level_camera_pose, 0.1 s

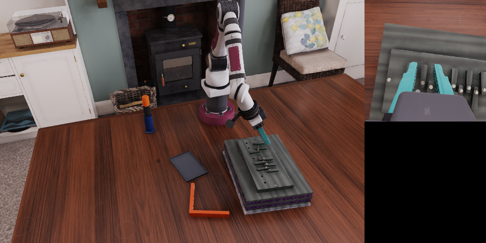R 270 709 843, 46 89 7, 16 -1 -99, 25. Camera 1604, -3 59 81, 100 5 0
R567677461546589507516499401025

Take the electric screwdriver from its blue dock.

R560673461544590504513498401025
